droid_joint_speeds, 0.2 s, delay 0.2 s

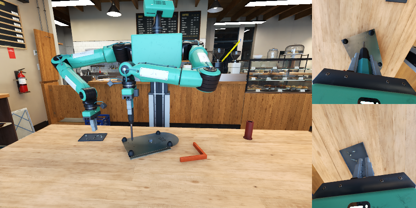R joints 52 76 -93 125 -120 63 149, 356 -356 77, -2 5 -100, 100 -5 -2, 8. L joints 67 3 -85 102 68 -99 7, 423 -115 210, 0 1 -100, -100 -1 0, 28. Torso joints 727. Base. Camera 1146 82 431, -97 -9 -24, -9 100 -1

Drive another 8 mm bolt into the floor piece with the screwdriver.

[-0.02, 0.08, 0.00, 0.01, 0.00, -0.04, -0.01, 0.92, -0.01, 0.01, -0.01, 0.00, -0.02, 0.01, 0.00, 1.00, 0.000, 0.000, 0.000, 0.00]
